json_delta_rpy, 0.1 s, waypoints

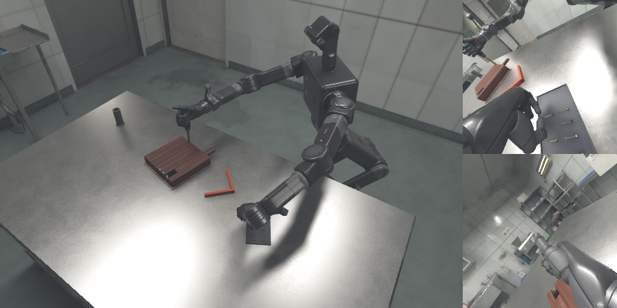R 722 141 225, 18 98 -2, 98 -18 3, 0, tips 66 95 80, 22 47 73, 5 45 72, -12 43 72, -29 46 73. L 477 557 22, 0 0 -100, -7 100 0, 0, tips 17 -35 106, 19 -58 108, 6 -43 74, -10 -40 66, -21 -39 59. Base. Camera 641 1258 1059, -9 -73 -68, -99 11 1

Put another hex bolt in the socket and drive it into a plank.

{"right": {"position": {"x": 2.1, "y": -0.2, "z": -6.9}, "rotation": {"roll": 1.0, "pitch": 0.9, "yaw": -0.2}, "thumb": {"thumb_x": -1.7, "thumb_y": 0.9, "thumb_z": 0.1}, "index": {"index_x": 0.3, "index_y": 1.1, "index_z": -2.2}, "middle": {"middle_x": 0.0, "middle_y": 0.3, "middle_z": -3.3}, "ring": {"ring_x": -0.1, "ring_y": 0.3, "ring_z": -2.7}, "little": {"little_x": -0.1, "little_y": -0.2, "little_z": -1.5}}, "left": {"position": {"x": 0.8, "y": -0.6, "z": 0.7}, "rotation": {"roll": -0.3, "pitch": 0.0, "yaw": 0.1}, "thumb": {"thumb_x": 0.0, "thumb_y": -0.9, "thumb_z": -0.4}, "index": {"index_x": -0.3, "index_y": 0.9, "index_z": 0.1}, "middle": {"middle_x": 0.2, "middle_y": -0.1, "middle_z": 0.3}, "ring": {"ring_x": 0.0, "ring_y": -0.3, "ring_z": -0.1}, "little": {"little_x": 0.1, "little_y": 0.3, "little_z": 0.1}}, "base": {"forward": -0.1, "left": 0.4, "turn_left": 0.0}}
